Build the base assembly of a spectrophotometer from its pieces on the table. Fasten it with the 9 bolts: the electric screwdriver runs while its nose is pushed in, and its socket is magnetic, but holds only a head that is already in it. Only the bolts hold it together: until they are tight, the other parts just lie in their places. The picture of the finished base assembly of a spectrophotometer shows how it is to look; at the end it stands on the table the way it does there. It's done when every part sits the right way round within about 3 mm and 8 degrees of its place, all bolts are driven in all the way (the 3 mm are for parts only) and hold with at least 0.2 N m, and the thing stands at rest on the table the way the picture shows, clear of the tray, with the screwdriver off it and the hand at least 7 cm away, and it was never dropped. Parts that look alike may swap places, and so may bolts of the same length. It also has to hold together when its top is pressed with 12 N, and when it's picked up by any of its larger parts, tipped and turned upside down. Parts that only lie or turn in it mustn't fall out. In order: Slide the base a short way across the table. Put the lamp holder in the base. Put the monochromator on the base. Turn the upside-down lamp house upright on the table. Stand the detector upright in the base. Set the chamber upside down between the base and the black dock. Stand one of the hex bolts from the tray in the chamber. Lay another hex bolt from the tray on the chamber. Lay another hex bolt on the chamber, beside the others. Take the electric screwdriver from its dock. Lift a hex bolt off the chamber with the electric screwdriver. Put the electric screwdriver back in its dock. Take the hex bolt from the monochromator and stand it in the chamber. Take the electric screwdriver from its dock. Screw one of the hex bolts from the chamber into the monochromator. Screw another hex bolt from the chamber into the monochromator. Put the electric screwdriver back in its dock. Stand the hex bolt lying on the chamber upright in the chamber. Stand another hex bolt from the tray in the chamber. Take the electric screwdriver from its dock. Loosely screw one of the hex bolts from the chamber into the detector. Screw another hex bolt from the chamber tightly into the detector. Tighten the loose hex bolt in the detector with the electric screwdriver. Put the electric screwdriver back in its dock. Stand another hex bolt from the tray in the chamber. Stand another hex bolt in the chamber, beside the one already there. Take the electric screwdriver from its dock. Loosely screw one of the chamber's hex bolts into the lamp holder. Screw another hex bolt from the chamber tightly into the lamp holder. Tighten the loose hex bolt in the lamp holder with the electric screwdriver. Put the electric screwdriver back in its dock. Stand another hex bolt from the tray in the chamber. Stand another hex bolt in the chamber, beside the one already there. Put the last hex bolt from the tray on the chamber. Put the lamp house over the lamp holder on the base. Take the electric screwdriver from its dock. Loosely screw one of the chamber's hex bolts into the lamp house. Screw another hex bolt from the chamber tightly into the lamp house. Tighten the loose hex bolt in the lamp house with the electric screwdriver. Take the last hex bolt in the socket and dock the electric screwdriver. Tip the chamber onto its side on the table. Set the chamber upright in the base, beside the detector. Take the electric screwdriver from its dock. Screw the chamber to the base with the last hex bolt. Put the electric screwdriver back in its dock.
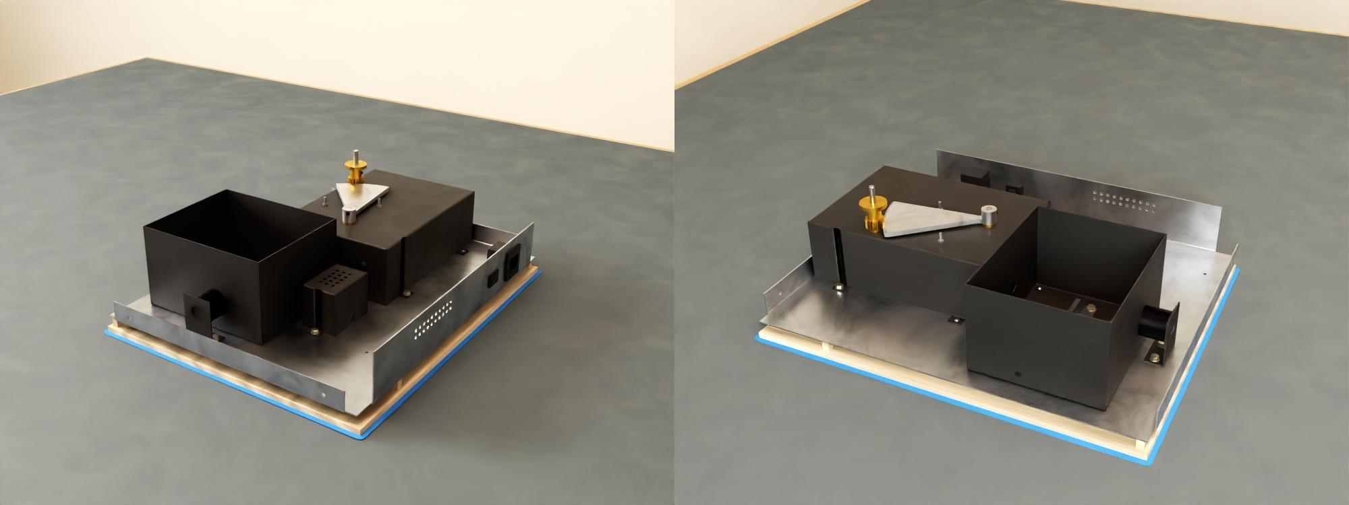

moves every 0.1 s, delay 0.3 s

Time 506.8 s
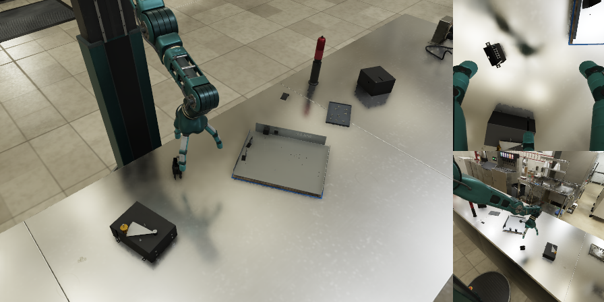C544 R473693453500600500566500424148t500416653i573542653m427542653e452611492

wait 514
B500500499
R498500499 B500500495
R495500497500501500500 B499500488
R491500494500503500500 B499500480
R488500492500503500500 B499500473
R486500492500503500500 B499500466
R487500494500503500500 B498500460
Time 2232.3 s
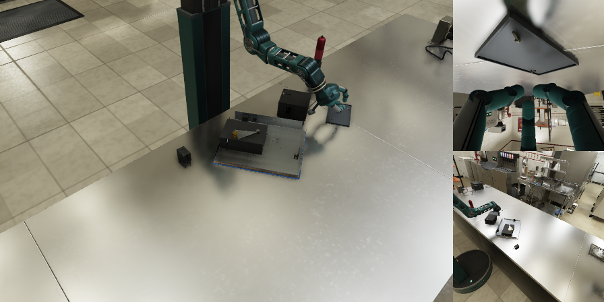C544 R618717544567567532493463592016t500484652i514508653m486508653e533672591

R505503502492500516500
R505503503492500516500
R506502503492500516500
R505503503492500516500
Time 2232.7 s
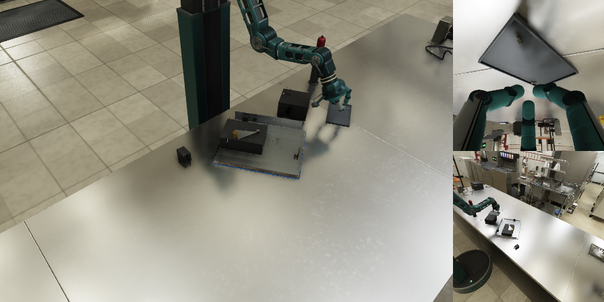C544 R619719545549584523501473596016t500484652i514508653m486508653e540669591

R505503503492500516500
R505503502492500515500
R505503502492500515500
R504503503493500515500
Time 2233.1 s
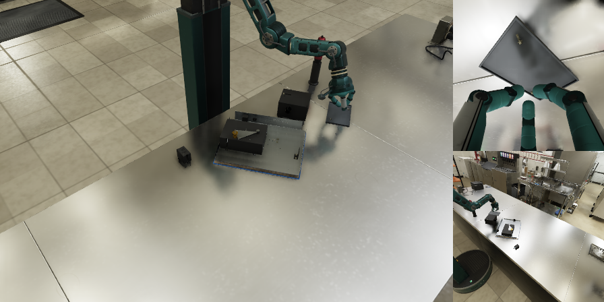C544 R620721546527595513506485599016t500484652i514508653m486508653e550664591

R504502503493500513500
R503502502495500510500
R502501501497500506500
R501500500
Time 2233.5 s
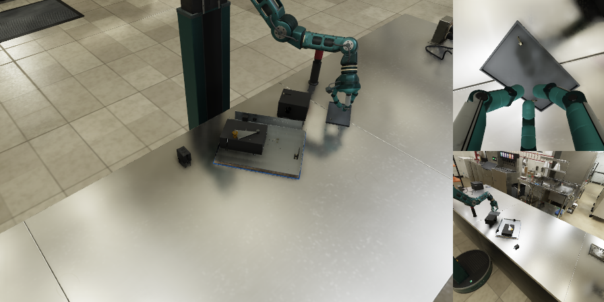C544 R622722546506600503508497600016t500484652i514508653m486508653e561657592

hold
hold
hold
hold
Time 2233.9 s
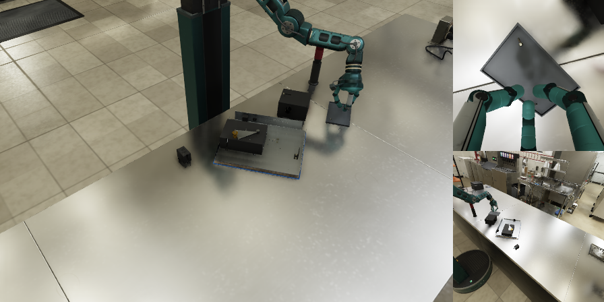C544 R622722546500600500508500600016t500484652i514508653m486508653e564654592

R500499500
R500496500
R500496500
hold
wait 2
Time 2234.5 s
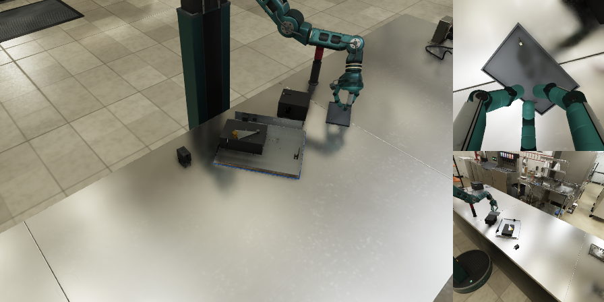C544 R622721546500600500508499600016t500484652i514508653m486508653e564654592

R500499500
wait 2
Rt500499501i501501500
Rt500488504i510506503m490506503
Rt500466507i530517506m471517506
Rt500449503i548528503m452528503
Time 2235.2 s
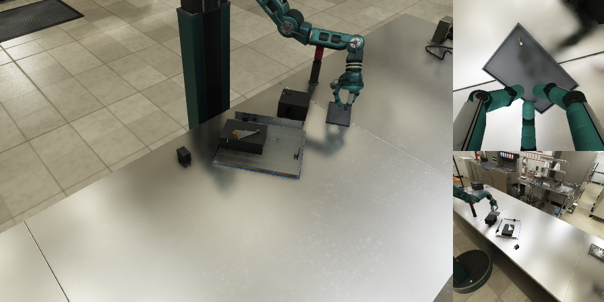C544 R622721546500600501508499600016t500484652i514508653m486508653e564654592

Rt500447497i549528497m451528497
Rt500463494
Rt500481494m483510494
Rt500493497i506504497
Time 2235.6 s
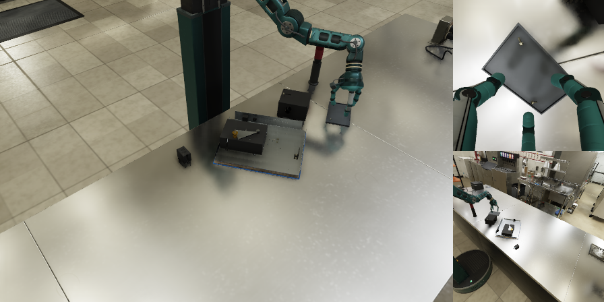C544 R622721546500600501508499600113t500435658i556532658m444532658e564654592

hold
hold
hold
hold
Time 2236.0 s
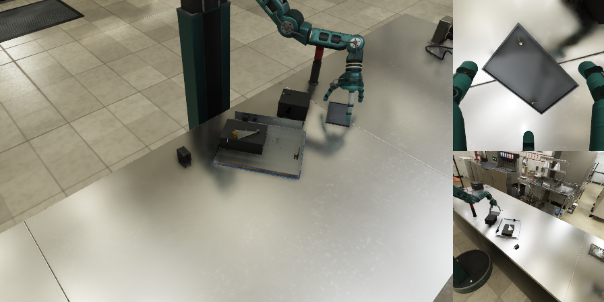C544 R622721546500600501508499600148t500416652i572542653m427542653e564654592

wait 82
Rt500504500i497498500m503498500
R499497500500502500500t500510500i492496500m508496500
R498493500499506500500t500513500i489494500m511494500
R497489500499510500500t500511500i490494500m510494500
R497486501500513501500t500507500i490494500m510494500
R497483501500515501500t500505500i490494500m510494500
